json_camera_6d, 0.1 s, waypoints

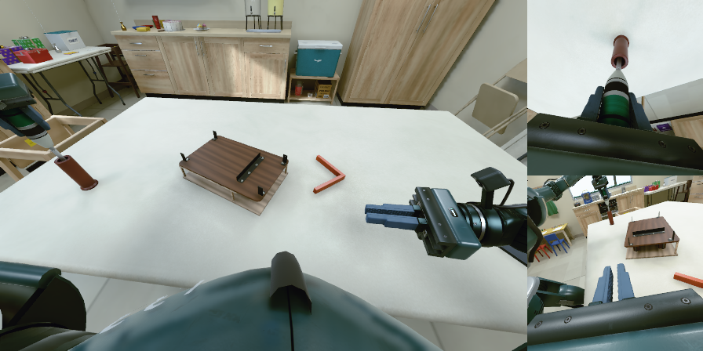R 207 73 333, -93 -3 35, 28 -68 68, 9. L -586 -121 443, -22 48 85, -77 45 -45, 37. Base. Head 6 45. Camera 441, 0 -71 -71
{"right": {"position": [0.207, 0.073, 0.333], "rotation": [-0.220, -0.734, -0.643, 0.280, -0.679, 0.679], "gripper": 0.009}, "left": {"position": [-0.586, -0.121, 0.443], "rotation": [0.595, 0.756, -0.272, -0.774, 0.449, -0.446], "gripper": 0.037}, "base": [0.000, 0.000, 0.000], "head": [0.104, 0.784]}

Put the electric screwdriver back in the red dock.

{"right": {"position": [0.207, 0.074, 0.333], "rotation": [-0.218, -0.732, -0.645, 0.279, -0.680, 0.678], "gripper": 0.010}, "left": {"position": [-0.586, -0.105, 0.459], "rotation": [0.586, 0.761, -0.279, -0.782, 0.441, -0.441], "gripper": 0.000}, "base": [-0.001, 0.001, 0.001], "head": [0.107, 0.787]}
